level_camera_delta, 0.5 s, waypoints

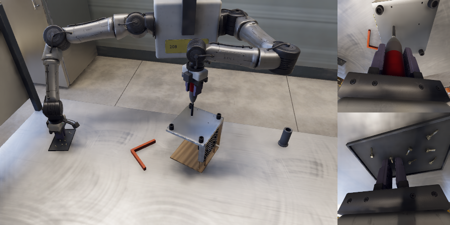R -549 944 961, -6 100 0, -5 0 -100, 11. L 98 630 904, -1 100 -1, 65 0 -76, 34. Base. Camera 960, 0 64 77, 100 1 0

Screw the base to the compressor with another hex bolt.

R500501500500500500499 L500504500500500498466 B500500500
